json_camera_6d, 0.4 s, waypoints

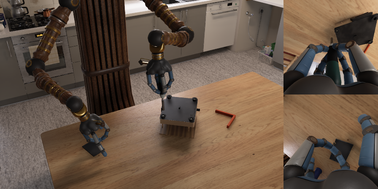R -217 251 1561, 43 73 54, -88 47 6, 0, tips 0 -6 162, 115 0 177, 0 9 162, -117 0 177. L 100 -23 1489, 11 89 45, -20 -42 89, 22, tips 0 21 177, 14 -8 176, -13 -21 177, -26 12 176. Base. Camera 1832, -4 -86 -51
{"right": {"position": [-0.217, 0.251, 1.561], "rotation": [0.207, 0.504, -0.839, -0.881, 0.469, 0.064], "gripper": 0.000, "thumb": [0.000, -0.006, 0.162], "index": [0.115, 0.000, 0.177], "middle": [0.000, 0.009, 0.162], "ring": [-0.117, 0.000, 0.177]}, "left": {"position": [0.100, -0.023, 1.489], "rotation": [-0.974, 0.183, -0.133, -0.200, -0.420, 0.885], "gripper": 0.022, "thumb": [0.000, 0.021, 0.177], "index": [0.014, -0.008, 0.176], "middle": [-0.013, -0.021, 0.177], "ring": [-0.026, 0.012, 0.176]}, "base": [0.000, 0.000, 0.000]}

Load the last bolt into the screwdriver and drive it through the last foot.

{"right": {"position": [-0.202, 0.231, 1.555], "rotation": [0.419, 0.394, -0.818, -0.717, 0.696, -0.031], "gripper": 0.000, "thumb": [0.000, -0.001, 0.157], "index": [0.123, 0.000, 0.173], "middle": [0.001, -0.003, 0.153], "ring": [-0.123, 0.000, 0.174]}, "left": {"position": [0.009, -0.042, 1.489], "rotation": [-0.993, 0.121, -0.014, -0.062, -0.401, 0.914], "gripper": 0.007, "thumb": [0.002, -0.001, 0.163], "index": [-0.015, -0.001, 0.156], "middle": [-0.004, 0.014, 0.153], "ring": [0.006, 0.001, 0.158]}, "base": [0.000, 0.000, 0.000]}
